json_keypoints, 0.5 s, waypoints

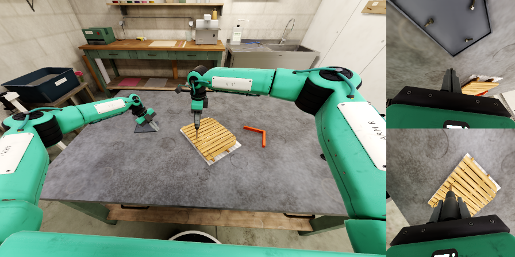R 637 9 189, 0 0 -100, 100 -7 0, 34. L 700 260 45, -11 -52 -85, 78 -58 25, 2. Base. Camera 138 6 599, 72 4 -69, 5 -100 0
{"right": {"points": [636.5, 9.3, 309.3, 609.6, 10.8, 189.3, 663.9, 6.9, 189.4]}, "left": {"points": [713.9, 322.3, 147.0, 708.7, 253.5, 48.2, 691.9, 266.0, 42.8]}, "base": [0.0, 0.0, 0.000]}

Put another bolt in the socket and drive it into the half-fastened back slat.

{"right": {"points": [636.7, 9.0, 305.2, 614.7, 10.4, 185.2, 659.1, 7.2, 185.3]}, "left": {"points": [698.5, 318.7, 125.8, 682.9, 220.8, 57.6, 683.0, 233.5, 42.2]}}
